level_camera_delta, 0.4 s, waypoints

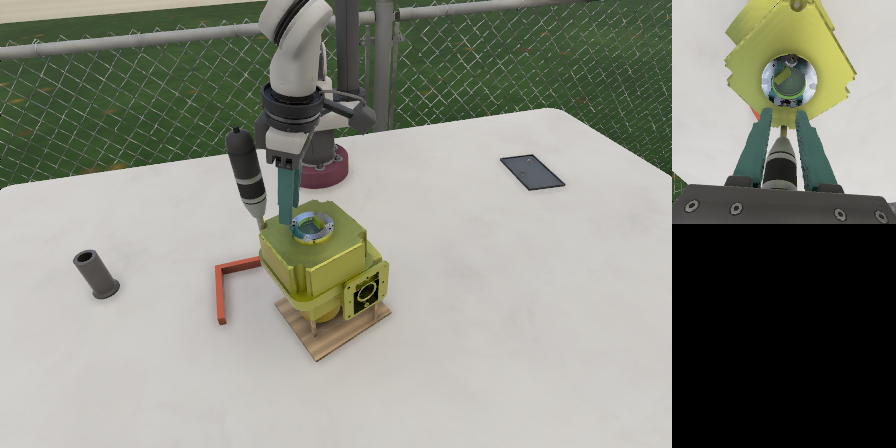R -78 327 417, -15 99 6, -18 4 -98, 26. Camera 561, -2 65 76, 100 4 0

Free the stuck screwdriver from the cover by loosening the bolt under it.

R491501502501500505500
